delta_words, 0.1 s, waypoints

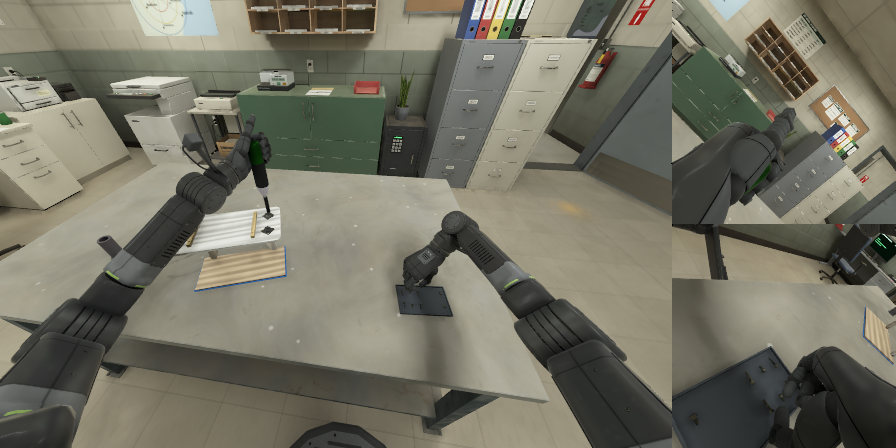R 242 594 390, 1 100 -4, -93 0 -38, 3, tips 18 34 107, 18 60 108, 7 43 74, -10 40 66, -21 39 60. L -152 216 574, 90 -6 43, 43 13 -89, 0, tips 65 -95 80, 21 -43 79, 5 -41 79, -11 -37 77, -29 -45 77. Base. Head 7 38. Camera 1378, 0 65 76, 100 1 0

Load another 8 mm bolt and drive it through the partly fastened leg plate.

R away 1 cw 1 close 1t500501500i500499500m500500500r500500499l500500499 L left 1 down 5 away 2 tipright 1 open 1t499499500i500500496m501498496r500500495l500501498 B500500500 E502500
